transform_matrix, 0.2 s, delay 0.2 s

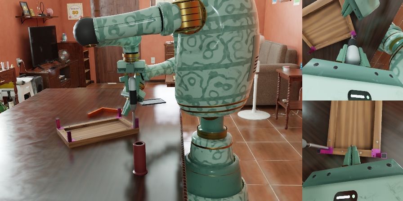R 397 25 65, 23 53 -81, 91 -41 -1, 2. L 318 100 199, 1 -2 -100, -95 -30 0, 32. Base. Camera -227 1250 483, 36 -90 -26, -93 -37 -3
right matrix: 0.342 0.911 0.230 0.397 0.739 -0.412 0.534 0.025 0.581 -0.012 -0.814 0.065; gripper: 0.002
left matrix: 0.299 -0.954 0.007 0.318 -0.954 -0.299 -0.023 0.100 0.024 0.000 -1.000 0.199; gripper: 0.032
base: 0.000 0.000 0.000

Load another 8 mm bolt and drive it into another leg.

right matrix: 0.343 0.910 0.232 0.397 0.738 -0.414 0.533 0.025 0.581 -0.011 -0.814 0.039; gripper: 0.000
left matrix: 0.300 -0.954 0.008 0.318 -0.954 -0.300 -0.024 0.100 0.026 0.000 -1.000 0.191; gripper: 0.023
